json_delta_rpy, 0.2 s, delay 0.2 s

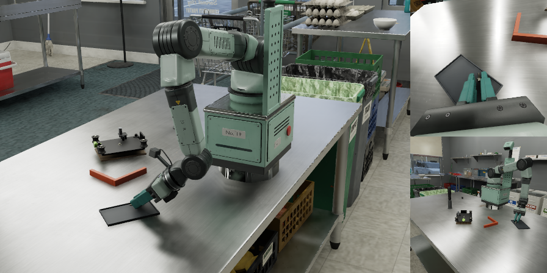R 178 379 21, 78 18 -60, 23 -97 0, 15. Camera -629 1469 713, 44 -83 -35, -88 -47 -2

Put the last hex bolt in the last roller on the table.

{"arm": {"grip": 0.11}}
